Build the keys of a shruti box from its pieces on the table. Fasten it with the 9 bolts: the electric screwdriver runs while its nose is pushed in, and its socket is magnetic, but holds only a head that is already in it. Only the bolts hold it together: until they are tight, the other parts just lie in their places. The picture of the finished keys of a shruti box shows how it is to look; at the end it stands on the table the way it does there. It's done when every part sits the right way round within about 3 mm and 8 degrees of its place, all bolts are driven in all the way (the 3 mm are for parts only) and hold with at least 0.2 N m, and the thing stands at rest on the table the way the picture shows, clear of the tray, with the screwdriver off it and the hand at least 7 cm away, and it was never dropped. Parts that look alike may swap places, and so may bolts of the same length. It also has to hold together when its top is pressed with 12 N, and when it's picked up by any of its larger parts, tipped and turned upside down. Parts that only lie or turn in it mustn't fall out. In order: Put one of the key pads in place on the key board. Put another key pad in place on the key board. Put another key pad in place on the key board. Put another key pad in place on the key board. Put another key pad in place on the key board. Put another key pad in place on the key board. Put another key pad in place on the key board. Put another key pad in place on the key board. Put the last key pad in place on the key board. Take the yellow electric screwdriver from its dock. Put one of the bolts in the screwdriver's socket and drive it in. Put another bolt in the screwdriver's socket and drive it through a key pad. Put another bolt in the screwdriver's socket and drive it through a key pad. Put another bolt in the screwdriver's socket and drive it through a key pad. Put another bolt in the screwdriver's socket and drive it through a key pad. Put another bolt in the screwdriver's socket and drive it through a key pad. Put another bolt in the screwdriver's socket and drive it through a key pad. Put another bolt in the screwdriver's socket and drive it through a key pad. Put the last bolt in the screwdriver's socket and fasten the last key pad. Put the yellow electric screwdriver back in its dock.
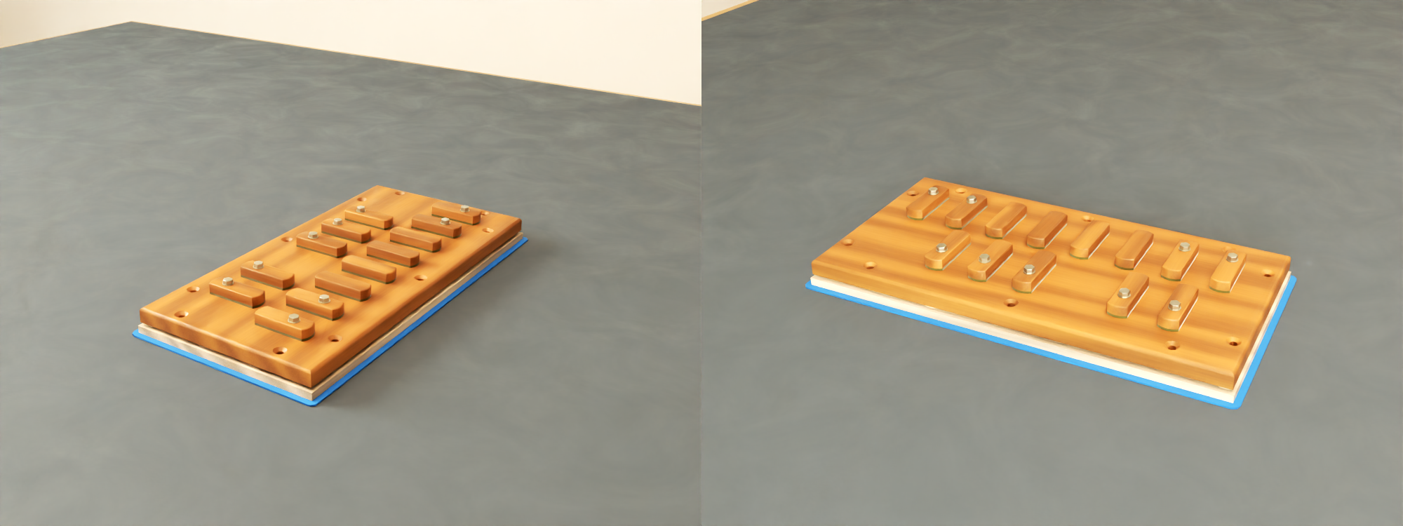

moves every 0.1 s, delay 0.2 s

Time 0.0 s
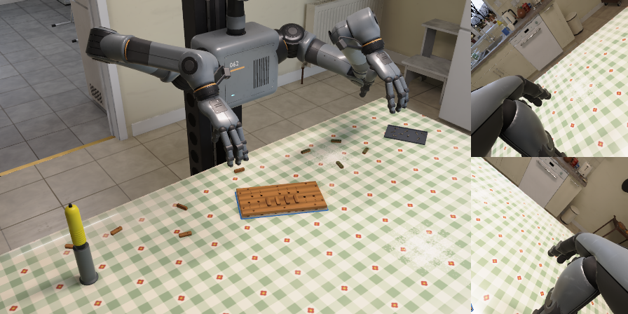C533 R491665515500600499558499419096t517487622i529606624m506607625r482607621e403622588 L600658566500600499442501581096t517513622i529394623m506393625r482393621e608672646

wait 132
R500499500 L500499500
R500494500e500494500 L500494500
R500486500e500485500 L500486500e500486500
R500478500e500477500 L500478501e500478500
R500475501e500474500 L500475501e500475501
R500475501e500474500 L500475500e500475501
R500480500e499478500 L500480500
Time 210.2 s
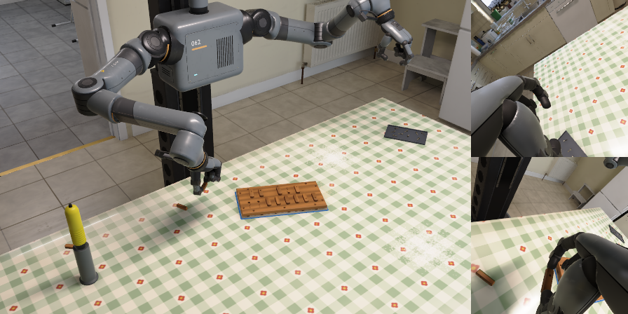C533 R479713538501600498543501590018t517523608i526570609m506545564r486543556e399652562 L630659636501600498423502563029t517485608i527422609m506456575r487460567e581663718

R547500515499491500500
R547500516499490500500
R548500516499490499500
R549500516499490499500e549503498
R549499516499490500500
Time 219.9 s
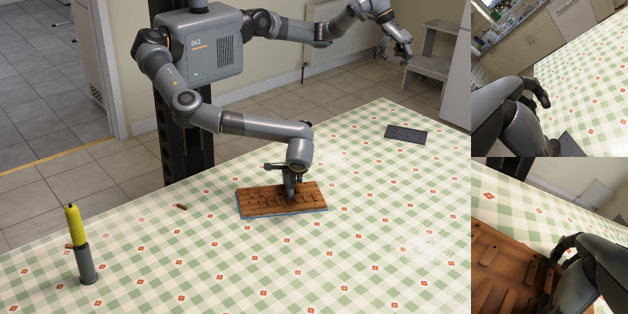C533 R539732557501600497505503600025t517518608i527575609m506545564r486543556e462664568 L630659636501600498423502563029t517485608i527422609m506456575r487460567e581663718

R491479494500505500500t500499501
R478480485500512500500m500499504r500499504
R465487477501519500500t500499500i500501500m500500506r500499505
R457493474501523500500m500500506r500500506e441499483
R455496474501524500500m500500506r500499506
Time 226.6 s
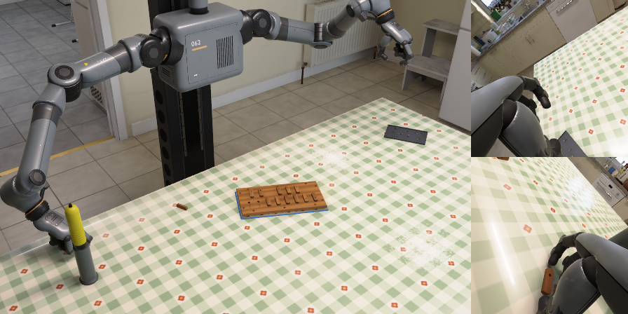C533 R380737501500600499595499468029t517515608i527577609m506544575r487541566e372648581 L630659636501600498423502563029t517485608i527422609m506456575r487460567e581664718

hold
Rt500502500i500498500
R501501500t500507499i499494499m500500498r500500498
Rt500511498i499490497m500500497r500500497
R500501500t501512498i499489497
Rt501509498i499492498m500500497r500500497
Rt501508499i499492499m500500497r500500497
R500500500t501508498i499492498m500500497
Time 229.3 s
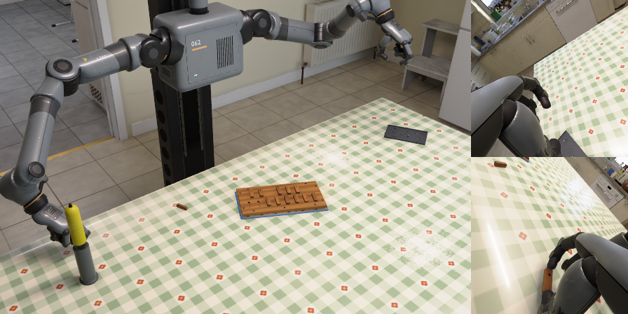C533 R381732501500600499595499468018t516523608i526570609m506545563r486543556e371643582 L630659636501600498423502563029t517485608i527422609m506456575r487460567e581664718

hold
hold
hold
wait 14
R504492500
R508481499500501500500
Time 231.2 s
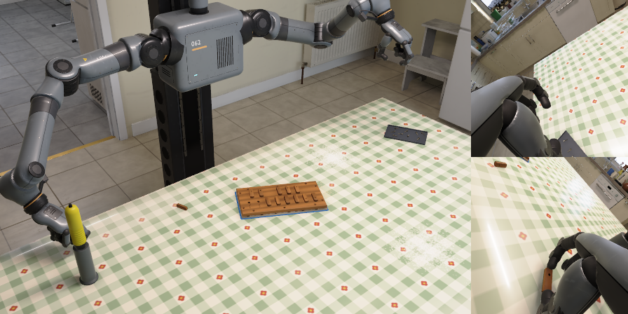C533 R381732501500600499595499468018t517523608i526570609m506545563r486543556e371643582 L630659636501600498423502563029t517485608i527422609m506456575r487460567e581664718

R519476497500503500500
R533478495500504500500
R543482493500505500500
R547485492500505500500
R547487492500506500500
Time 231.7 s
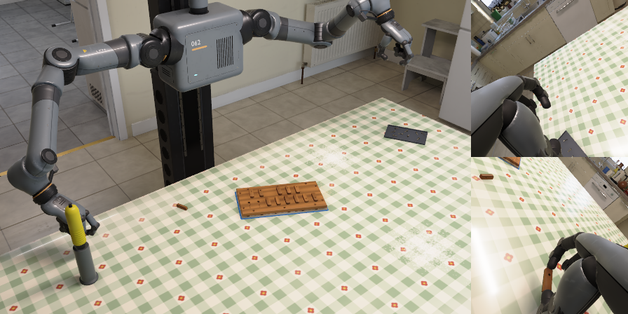C533 R394722498500600499593500463018t517523608i526570609m506545563r486543556e371633583 L630659636501600498423502563029t517485608i527422609m506456575r487460567e581663718

R547488492500506500500
R547487491500506500500
R548486491499506500500
R549487494499507499500
R549488498500508499500
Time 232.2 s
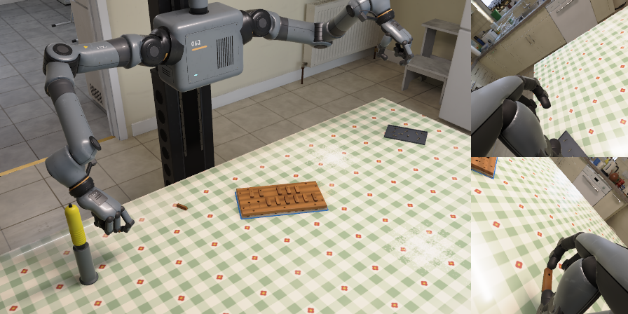C533 R419715494499600500588501453018t517523608i526570609m506545563r486543556e373632581 L630659636501600498423502563029t517485608i527422609m506456575r487460567e581663718

R548491502500510500500
R547493506500511500500
R547497511500513500500
R547500515499516500500
R546504520499517500500t503510497
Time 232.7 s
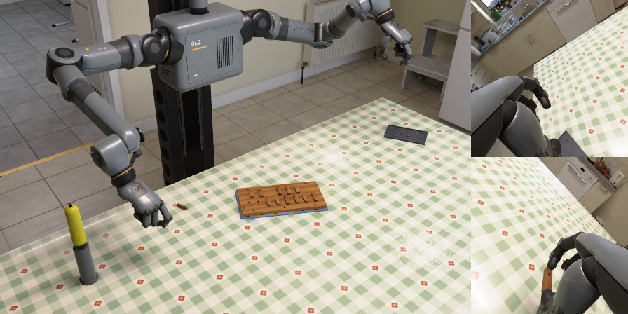C533 R445710496499600500578501437017t517523608i526570609m506545563r486543556e375634577 L630659636501600498423502563029t517485608i527422609m506456575r487460567e581663718

R544506524500518500500
R540508527500519500500
R537509529500520500500i499490496
R536511532500521500500i499490495e515529489
R537511533500521500500
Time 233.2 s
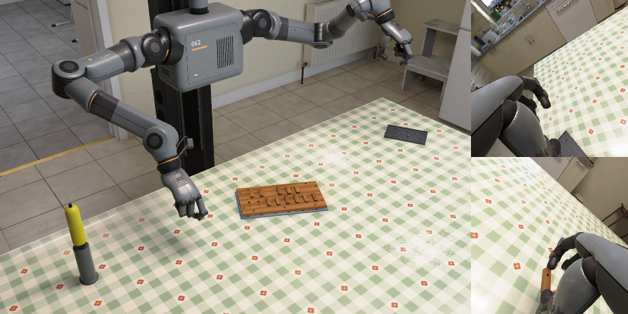C533 R468714509498600501552502415017t517523608i526569609m506545563r486543556e379645574 L630659636501600498423502563029t517485608i527422609m506456575r487460567e581663718

R537510532500521500500
R536510532500521501500
R535511533500520501500t502511496
R536512532500520500500
R536513532500520500500
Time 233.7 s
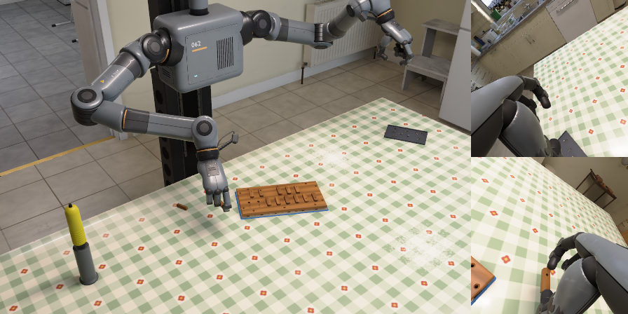C533 R487719527498600502516502401017t517523608i526569608m506545563r486543556e394665567 L630659636501600498423502563029t517485608i527422609m506456575r487460567e582664718

R535513533501520501500e551528498
R528515527501516501500
R519517517500510500500
R509514508500505500500
hold
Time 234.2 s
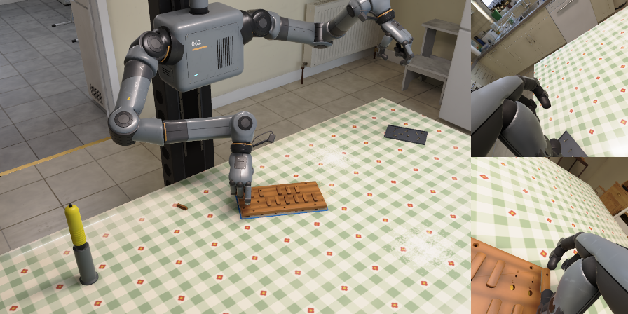C533 R504727542499600503485502401017t517523608i526569608m506545563r486543556e417679567 L630659637501600498423502563029t517485608i527422609m506456575r487460567e581664718

hold
hold
R500500500i499490496
hold
hold
hold
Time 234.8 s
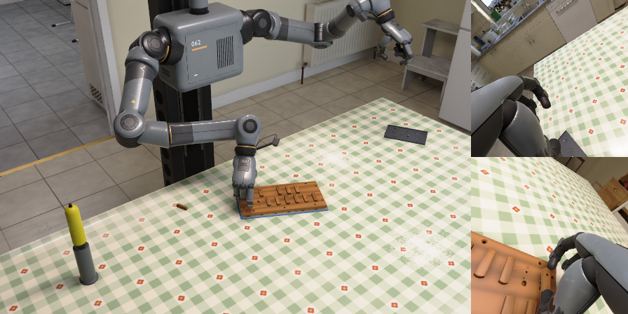C533 R504729542499600503483502401017t517523608i526569609m506545563r486543556e418680567 L630659636501600498423502563029t517485608i527422609m506456575r487460567e581664718

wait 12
R499502499500501500500
R498505498500503500500
R498506498500503500500
R499505499
R500504500
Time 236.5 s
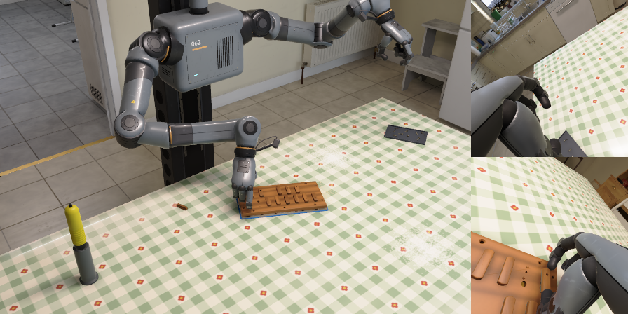C533 R504730542499600503480503402017t517523608i526569609m506545563r486543556e418681568 L630659636501600498423502563029t517485608i527422609m506456575r487460567e581664718

R500503500
R500502500
R500503500
hold
hold
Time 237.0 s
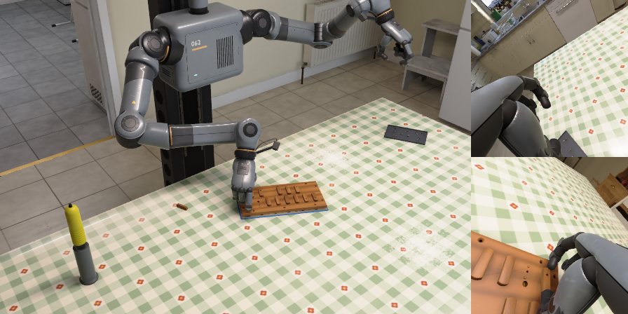C533 R504731541499600502480502402017t517523608i526569608m506545563r486543556e418681568 L630659637501600498423502563029t517485608i527422609m506456575r487460567e581664718

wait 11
Rt501506498i499495498
Rt500499500i500499500
Ri500501500
Rt500498500i500502500
Rt500497500i500503501
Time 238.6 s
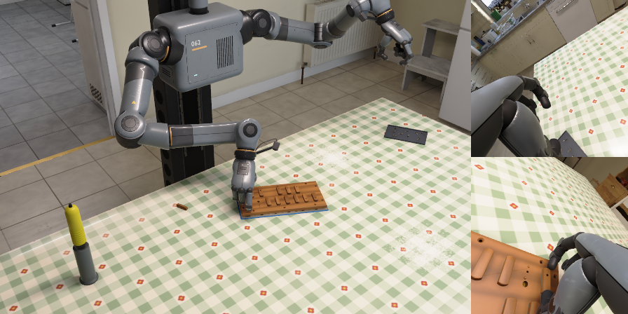C533 R504732541499600502480502402018t517522608i526569608m506545563r486543556e418681568 L630659636501600498423502563029t517485608i527422609m506456575r487460567e581664718

Rt500497500i500504500
Rt500496500i500504500m500500501r500500501
Ri500503500m500499503r500499502
hold
Rt501499500r500499502
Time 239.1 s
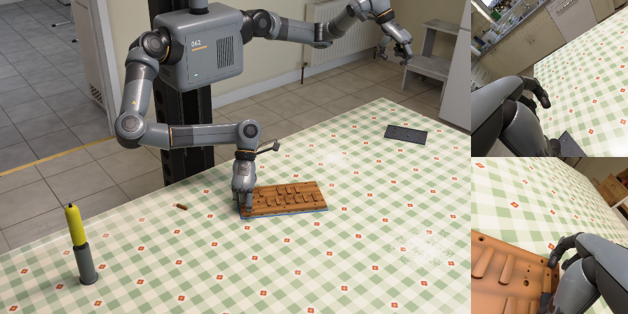C533 R504732541499600503480502402024t516518608i526574608m506545564r486543557e418681568 L630659636501600498423502563029t517485608i527422609m506456575r487460567e581664718

Rr500500501
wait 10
Rt501500500
hold
hold
hold
hold
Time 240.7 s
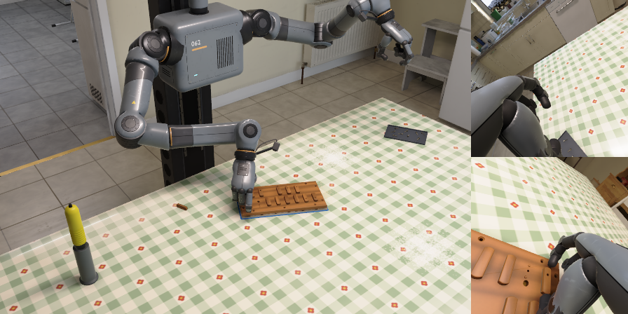C533 R504732541499600503480503402025t517517608i527574608m506544566r487542559e418681568 L630659636501600498423502563029t517485608i527422609m506456575r487460567e581664718

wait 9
Rt501499501
hold
hold
hold
hold
hold
hold
hold
Rt500499500
hold
hold
hold
hold
Rt501500500
hold
R500499500
R500492501
R500486501
R500490500m500500503r500499503
Rt499500500m500500506r500499505
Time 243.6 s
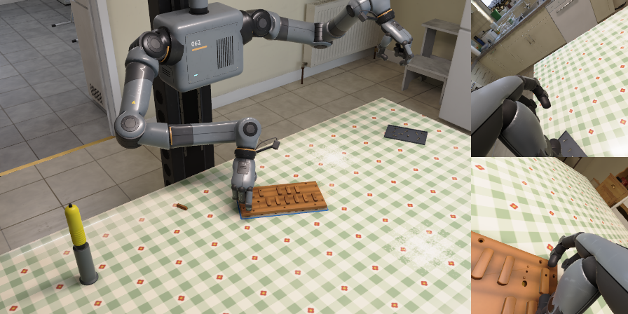C533 R504729542499600503480503402025t518517608i527574608m506544566r487542559e418681568 L630659636501600498423502563029t517485608i527422609m506456575r487460567e581664718

Ri500501501m500500506r500499505
Rm500500505r500500505
Rm500500503r500500503
Rm500500502
R500499500e501510507
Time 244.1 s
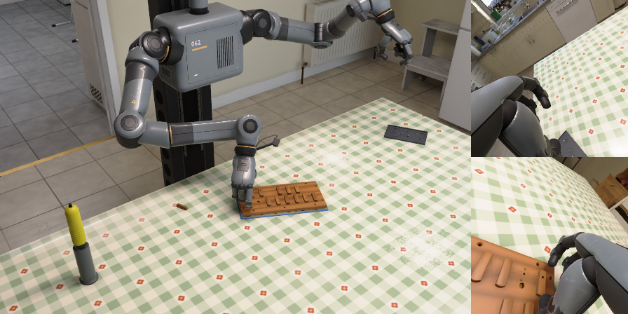C533 R504728542499600503480502402026t517517608i527575609m506544574r487541566e418681567 L630659636501600498423502563029t517485608i527422609m506456575r487460567e581664718

Rr500500501e503525518
Re506534526
Re508534529
Re511532531
Re513529533
